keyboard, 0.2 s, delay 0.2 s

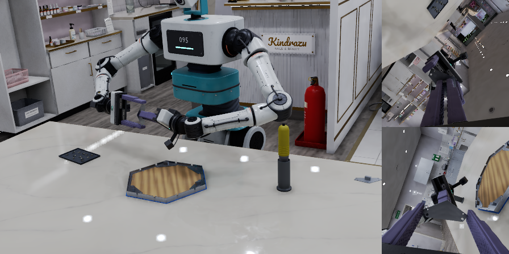R -227 546 1715, 72 1 -69, -13 99 -12, 85. L -214 546 1699, -72 0 69, -53 -64 -55, 7. Base. Camera 721, -2 34 94, 100 7 0

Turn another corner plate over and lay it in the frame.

R> z22 L> x7
